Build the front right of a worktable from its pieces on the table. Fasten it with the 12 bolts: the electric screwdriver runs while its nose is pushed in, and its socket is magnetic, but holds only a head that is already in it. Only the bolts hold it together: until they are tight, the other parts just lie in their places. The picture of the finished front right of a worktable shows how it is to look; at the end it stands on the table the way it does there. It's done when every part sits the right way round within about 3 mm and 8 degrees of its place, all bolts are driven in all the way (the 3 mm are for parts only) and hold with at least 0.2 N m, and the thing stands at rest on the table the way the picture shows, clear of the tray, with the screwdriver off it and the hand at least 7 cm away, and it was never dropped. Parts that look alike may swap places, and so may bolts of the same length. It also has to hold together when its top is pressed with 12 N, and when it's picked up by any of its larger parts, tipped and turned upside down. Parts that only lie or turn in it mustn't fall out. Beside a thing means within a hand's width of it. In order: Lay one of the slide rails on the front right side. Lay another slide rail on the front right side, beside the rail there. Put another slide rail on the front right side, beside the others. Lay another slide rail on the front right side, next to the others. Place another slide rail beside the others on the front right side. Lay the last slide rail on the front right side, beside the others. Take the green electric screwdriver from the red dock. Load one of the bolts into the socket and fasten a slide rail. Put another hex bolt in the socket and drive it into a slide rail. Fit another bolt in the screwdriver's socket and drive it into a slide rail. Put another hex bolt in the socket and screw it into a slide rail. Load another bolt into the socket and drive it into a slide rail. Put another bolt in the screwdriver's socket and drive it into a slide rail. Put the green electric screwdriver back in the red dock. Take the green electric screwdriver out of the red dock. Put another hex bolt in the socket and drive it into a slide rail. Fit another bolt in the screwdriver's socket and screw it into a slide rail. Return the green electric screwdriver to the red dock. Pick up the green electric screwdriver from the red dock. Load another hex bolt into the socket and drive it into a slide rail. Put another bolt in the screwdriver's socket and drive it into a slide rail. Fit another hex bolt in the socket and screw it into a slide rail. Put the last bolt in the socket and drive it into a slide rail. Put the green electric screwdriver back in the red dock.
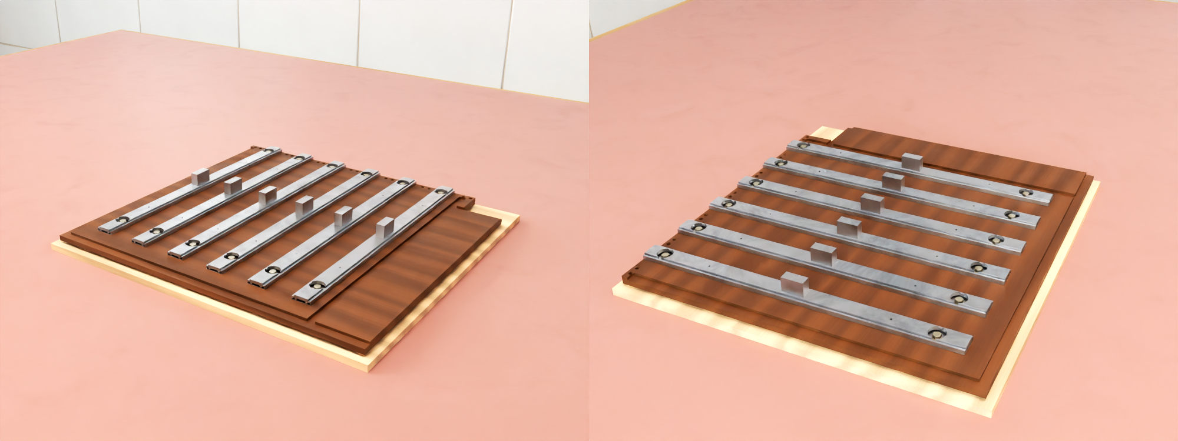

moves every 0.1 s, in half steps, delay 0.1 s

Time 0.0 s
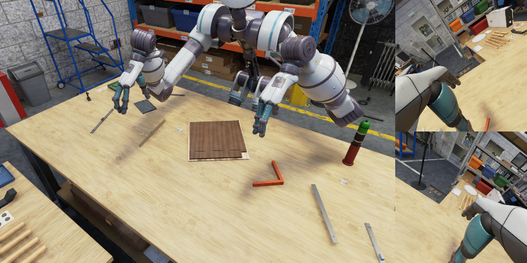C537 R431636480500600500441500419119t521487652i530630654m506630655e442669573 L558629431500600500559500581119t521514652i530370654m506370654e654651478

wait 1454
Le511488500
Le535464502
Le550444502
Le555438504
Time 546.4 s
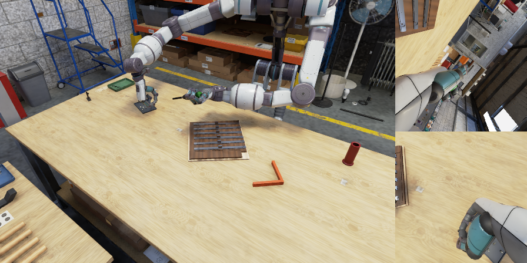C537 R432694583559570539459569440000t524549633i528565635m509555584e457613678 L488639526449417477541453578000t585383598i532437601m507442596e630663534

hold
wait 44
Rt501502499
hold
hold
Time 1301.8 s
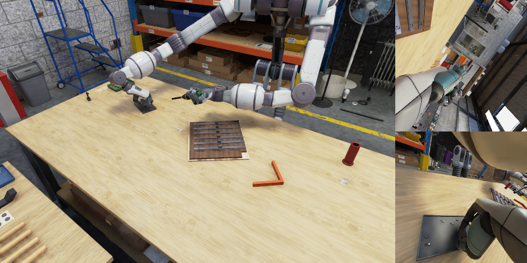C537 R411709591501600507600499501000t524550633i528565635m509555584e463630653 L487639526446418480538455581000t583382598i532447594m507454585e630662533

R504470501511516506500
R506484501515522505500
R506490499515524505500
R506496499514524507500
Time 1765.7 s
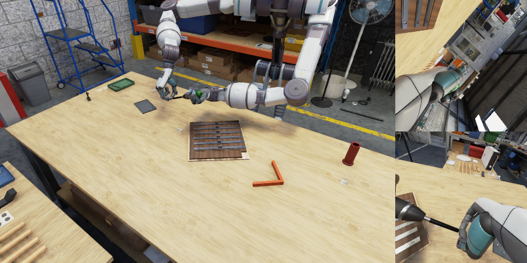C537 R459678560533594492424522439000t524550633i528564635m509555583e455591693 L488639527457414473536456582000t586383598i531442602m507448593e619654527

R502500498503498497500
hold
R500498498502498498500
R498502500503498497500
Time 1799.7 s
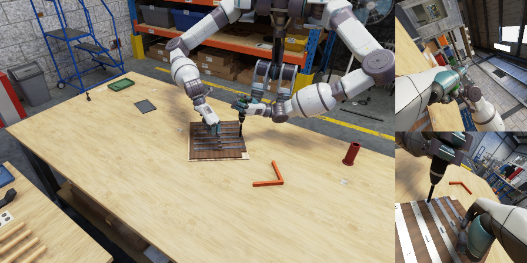C537 R512698502500600499554499416001t524543633i527573635m509554593e466632630 L539657522420478556556507583000t586384598i531442602m507448593e682608491

hold
L504506499
L503506497
L503504495
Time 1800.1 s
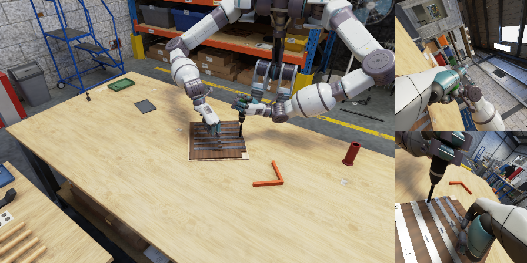C537 R512698502500600499554499416001t524543633i527573635m509554593e466632630 L539657523420478556556507583000t586384598i531442602m507448593e683608491

L503502495
L503500497
L503498497
L501498496
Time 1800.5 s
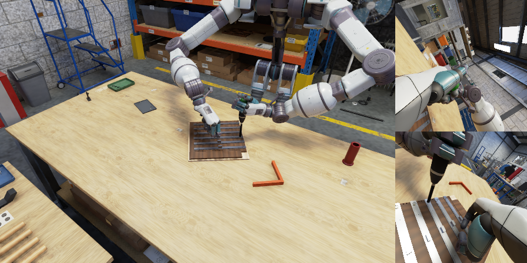C537 R512698502500600499554499416001t524543633i527573635m509554593e466632630 L540656522420478556556507583000t586384598i531442602m507448593e683608491

hold
hold
L502502500
hold
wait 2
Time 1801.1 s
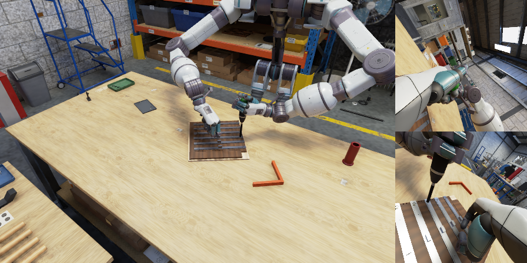C537 R512698502500600499554499416001t524543633i527573635m509554593e466632630 L540656522420477556556507583000t586384598i531442602m507448593e683608491

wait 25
L500502500
L498504502
L497506505
L495508505
L497508503
L498506500
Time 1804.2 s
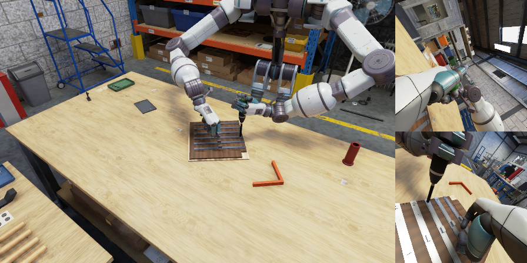C537 R512698501500600499554499416001t524543633i527573635m509554593e466632630 L539656523420478556556507583000t586384598i531443602m507448593e683609492

hold
L500504498
hold
hold
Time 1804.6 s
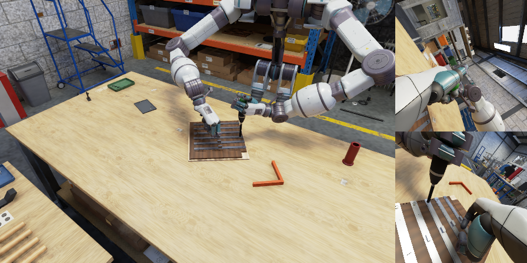C537 R512698502500600499554499416001t524543633i527573635m509554593e466632630 L539657523420478556556507583000t586384598i531443602m507448593e683609492

L502506500
L502506498
hold
hold
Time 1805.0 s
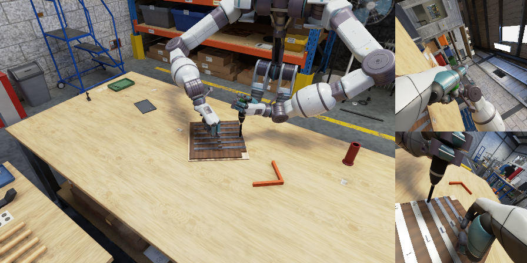C537 R512698502500600499554499416001t524543633i527573635m509554593e466632630 L539657523420478556556507583000t586384598i531443602m507448593e683609492

L501504496
L503502495
L505498495
hold
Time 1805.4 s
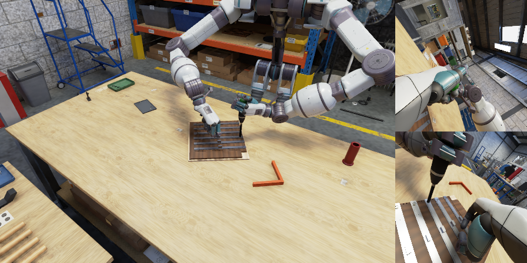C537 R512698502500600499554499416001t524543633i527573635m509554593e466632630 L539656522420478556556507583000t586384598i531443602m507448593e683608492

L503500497
hold
hold
hold
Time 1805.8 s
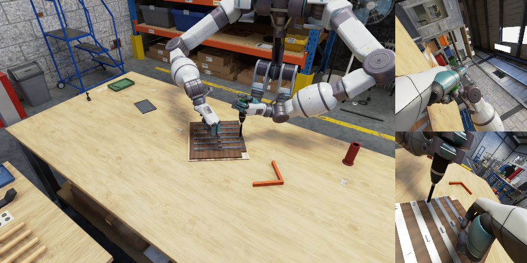C537 R512698501500600499554499416001t524543633i527573635m509554593e466632630 L540656522420477556556507583000t586384598i531443602m507448593e684608492

hold
hold
L500502500
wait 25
L502500500
L502496500e497496497
L500494500
L498492500
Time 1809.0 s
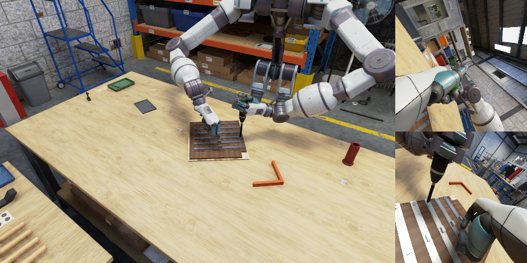C537 R512698502500600499554499416001t524543633i527573635m509554593e466632630 L540656522420477556556507583000t586384598i531443602m507448593e683608491

L500492500
hold
hold
hold
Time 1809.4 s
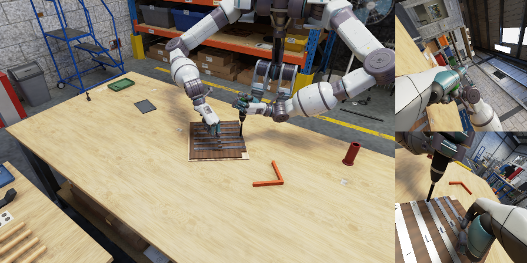C537 R512698501500600499554499416001t524543633i527573635m509554593e466632630 L540655522420476555556506583000t586384598i531443602m507448593e683607491

hold
hold
hold
L500498500
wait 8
L500496502
L500492502
L500486500
L500484500
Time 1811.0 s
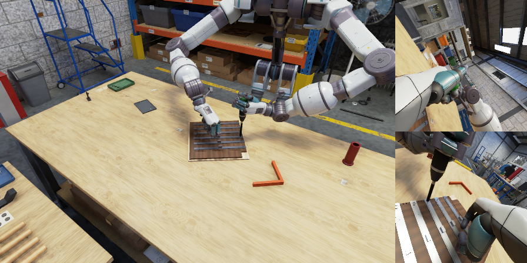C537 R512698501500600499554499416001t524543633i527573635m509554593e466632630 L540654522420476555556506583000t586384598i531443602m507448593e684607491

hold
hold
hold
hold
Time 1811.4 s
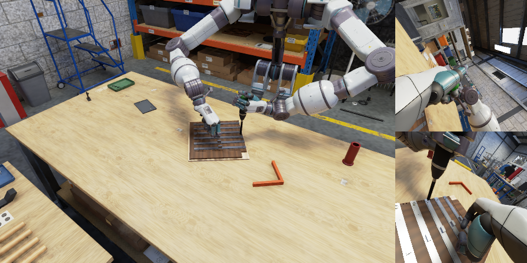C537 R512698501500600499554499416001t524543633i527573635m509554593e466632630 L540652522420476555556506583000t586384598i531443602m507448593e685606491

hold
hold
hold
hold
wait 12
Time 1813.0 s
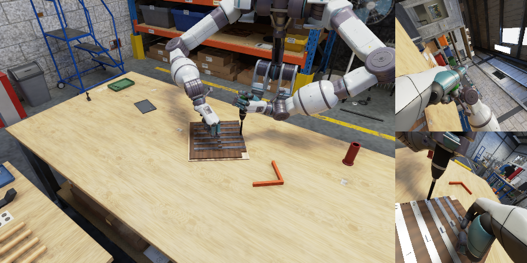C537 R512698501500600499554499416001t524543633i527573635m509554593e466632630 L540652522420476555556506583000t586384598i531443602m507448593e685606491

hold
hold
hold
hold
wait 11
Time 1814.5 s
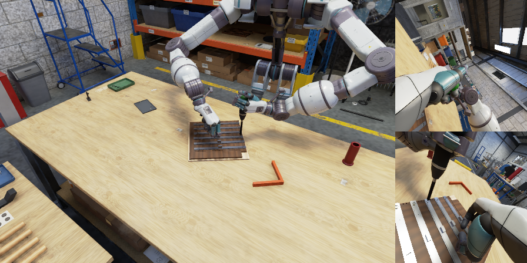C537 R512698501500600499554499416001t524543633i527573635m509554593e466632630 L540652522420476555556506583000t586384598i531443602m507448593e685606491

hold
hold
hold
hold
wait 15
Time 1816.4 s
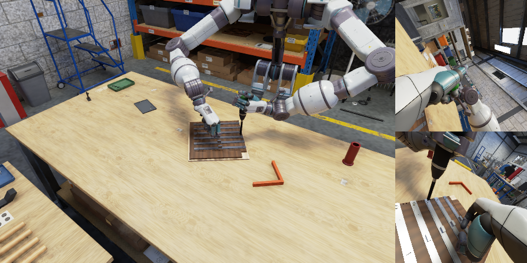C537 R512698501500600499554499416001t524543633i527573635m509554593e466632630 L540652522420476555556506583000t586384598i531443602m507448593e685606491

hold
hold
hold
hold
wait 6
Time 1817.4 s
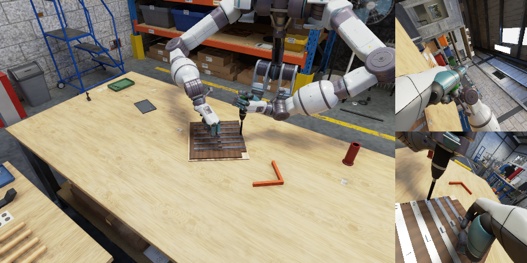C537 R512698501500600499554499416001t524543633i527573635m509554593e466632630 L540652522420476555556506583000t586384598i531443602m507448593e685606491

hold
hold
hold
hold
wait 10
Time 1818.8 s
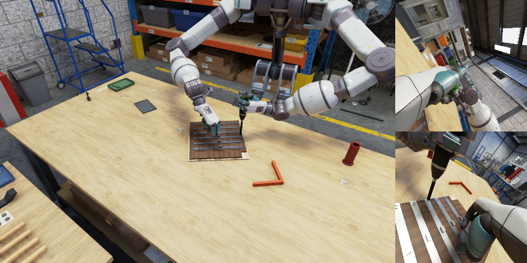C537 R512698501500600499554499416001t524543633i527573635m509554593e466632630 L540652522420476555556506583000t586384598i531443602m507448593e685606491

hold
hold
hold
hold
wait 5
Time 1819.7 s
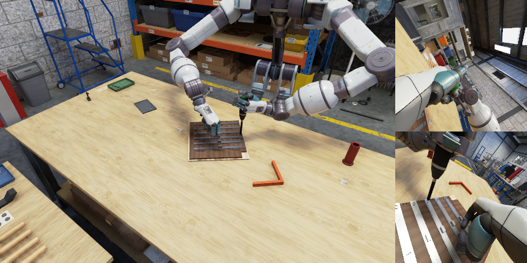C537 R512698501500600499554499416001t524543633i527573635m509554593e466632630 L540652522420476555556506583000t586384598i531443602m507448593e685606491

hold
hold
hold
hold
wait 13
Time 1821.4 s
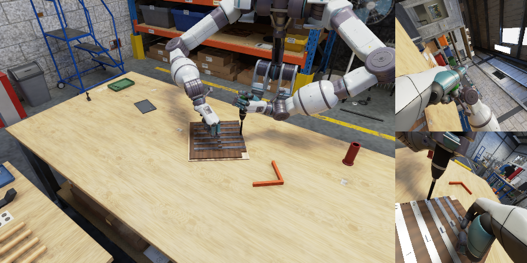C537 R512698501500600499554499416001t524543633i527573635m509554593e466632630 L540652522420476555556506583000t586384598i531443602m507448593e685606491

hold
hold
hold
hold
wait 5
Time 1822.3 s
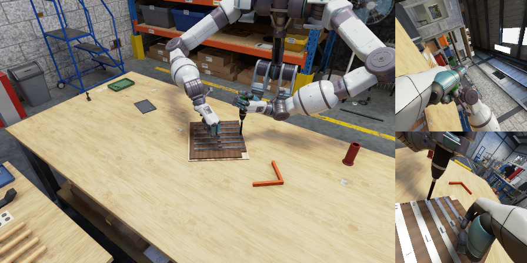C537 R512698501500600499554499416001t524543633i527573635m509554593e466632630 L540652522420476555556506583000t586384598i531443602m507448593e685606491

hold
hold
hold
hold
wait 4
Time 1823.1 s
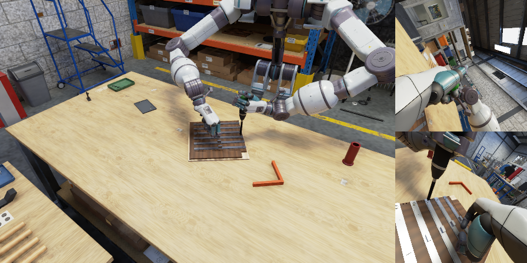C537 R512698501500600499554499416001t524543633i527573635m509554593e466632630 L540652522420476555556506583000t586384598i531443602m507448593e685606491

L500488500
L502472500
L508458482500496498500e522472497
L521454454500490498500
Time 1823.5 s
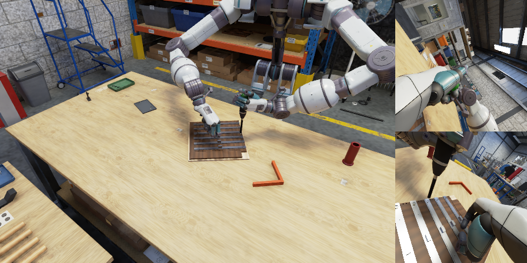C537 R512698501500600499554499416001t524543633i527573635m509554593e466632630 L540648521420476555556506583000t586384598i531443602m507448593e686605491

L532458433498484498500e548466506
L540466421498480498500
L545472414498478498500e554474511
L548478410500476498500
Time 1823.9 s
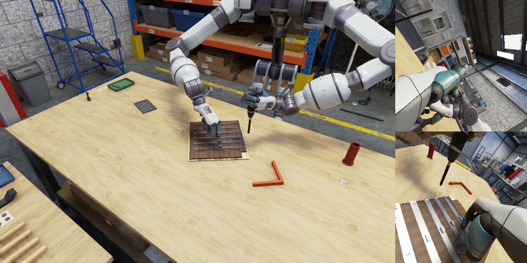C537 R512698501500600499554499416001t524543633i527573635m509554593e466632630 L547640506414477545545506589000t586384598i531443602m507448593e695598492

L547476406500476500500e548478514
L544472404500478500500
L542474405500478498500
L547478406500476498500e538482512
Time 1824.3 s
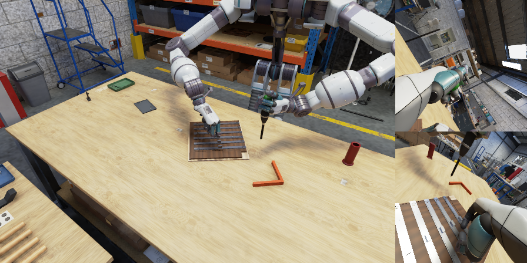C537 R512698501500600499554499416001t524543633i527573635m509554593e466632630 L557635485408477530529506595000t586384598i531443602m507448593e706594495

L546476410498476498500
L540476413500478498500
L533478427500482500500e518484506
L525484447500486500500
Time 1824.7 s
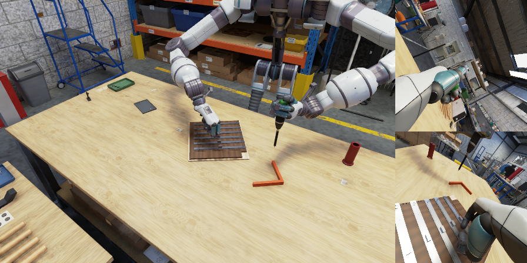C537 R512698501500600499554499416001t524543633i527573635m509554593e466632630 L566630465404477515514506599000t586384598i531443602m507448593e713590497

L516492470500490498500
L507496486
L502498498
hold
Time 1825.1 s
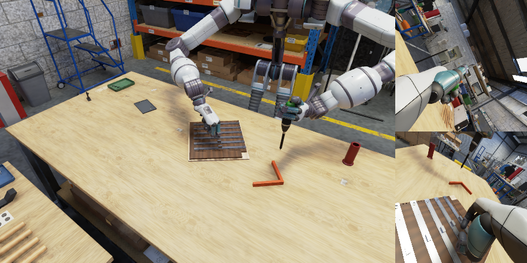C537 R512698501500600499554499416001t524543633i527573635m509554593e466632630 L569629459403477510509506599000t586384598i531443602m507448593e715589498

hold
hold
hold
hold
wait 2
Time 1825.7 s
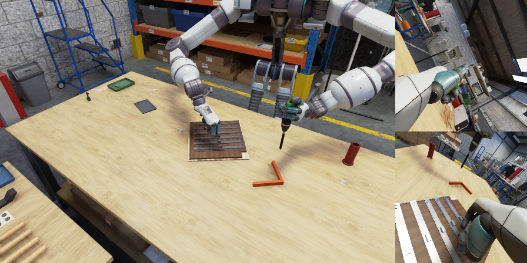C537 R512698501500600499554499416001t524543633i527573635m509554593e466632630 L569629459403477510508506599000t586384598i531443602m507448593e715589498

hold
hold
hold
R502500502500498500500t500502500i500499500
R510500500502492500500t500505500i500495500
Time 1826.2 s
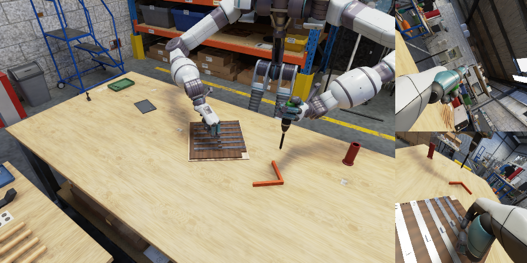C537 R512698501500600499554499416001t524543633i527573635m509554593e466632630 L569629459403477510508506599000t586384598i531443602m507448593e715589498

R520500498502486498500
R533500499502478498500t500504500i500495500
R542502503502470498500t500503500i500495500
R550502505502464500500t500503500
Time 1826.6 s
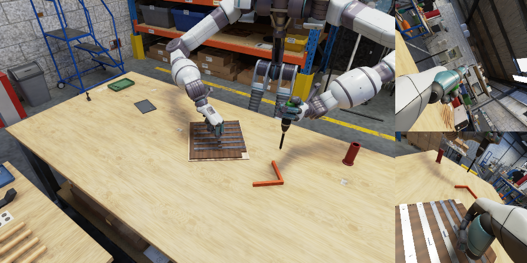C537 R518698501501600500565500424000t524548633i527568635m509554593e467633627 L569629459403477510508506599000t586384598i531443602m507448593e715589498

R555502506504462499500t500499500i500499500
R557502506503460497500t501504498i501496498m500500499
R558500504503460497500t502509495i502491495m500500496
R558502502503462497500t503515492i503486492
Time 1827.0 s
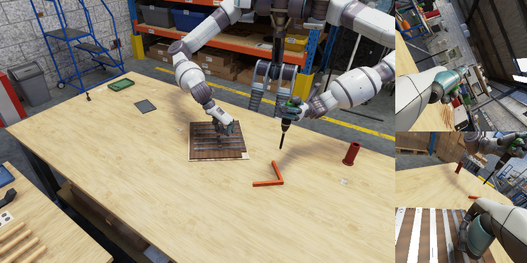C537 R529699503501600502584500446000t524549633i528565635m509554592e470634620 L569629459403477510508506599000t586384598i531443602m507448593e715589498

R558502502503462497500t503515492i503486491m500500496
R558504502504462499500m500500496e525500445
R555506500504462499500t503515492m500500496
R549514501503466497500m500500496
